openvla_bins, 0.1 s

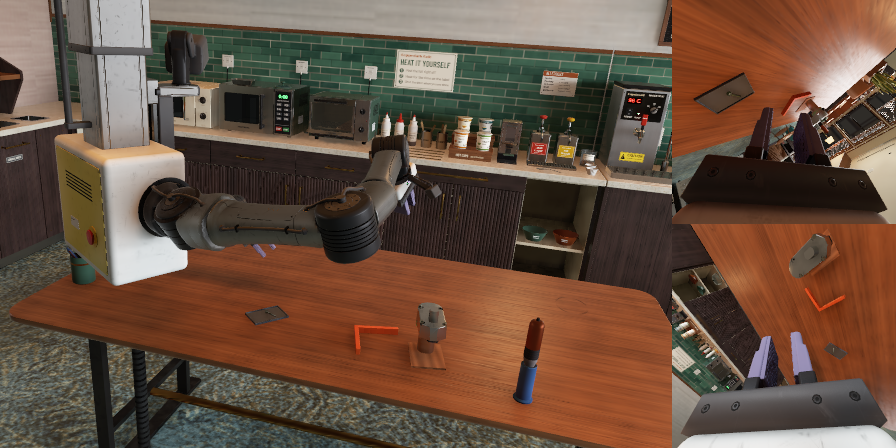R 164 -47 1372, 26 63 73, -48 74 -47, 20. L -221 83 1836, 62 78 6, 78 -63 3, 28. Base. Camera 867, 6 -94 -33

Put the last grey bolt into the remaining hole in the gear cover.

128 128 128 128 128 128 54 129 138 121 110 116 126 64 128 128 128
